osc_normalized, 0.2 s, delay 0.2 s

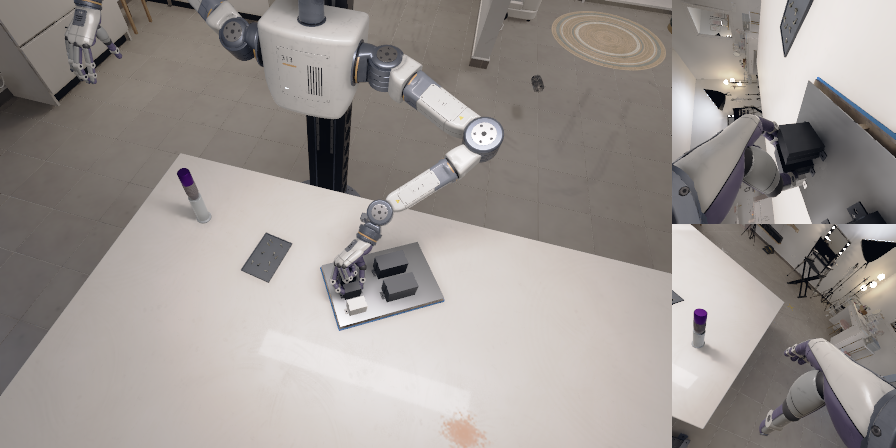R 343 -488 1169, 0 0 -100, 100 0 0, 96, tips 15 -12 123, 21 106 124, 4 106 125, -13 107 122, -28 104 102. L 596 295 815, 61 35 -71, -52 86 -2, 38, tips 14 -21 124, 23 -74 125, 6 -74 125, -10 -43 56, -22 -42 51. Base. Camera 1041 370 1784, -54 -15 -83, -30 95 2

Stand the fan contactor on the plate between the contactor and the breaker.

[0.000, 0.000, 0.000, 0.000, 0.000, 0.000, -1.00, 0.000, 0.000, 0.000, 0.000, 0.000, 0.000, 0.000, 0.000, 0.000, 0.000, 0.000, 0.000, 0.000, 0.000, 0.000, 0.000, 0.000, 0.000, 0.000, 0.000, 0.000, 0.10, -0.010, 0.076, 0.012, 0.003, -0.052, 0.006, 0.001, -0.046, 0.007, 0.000, 0.000, 0.000, 0.000, 0.000, 0.000, 0.000, 0.000, 0.000]
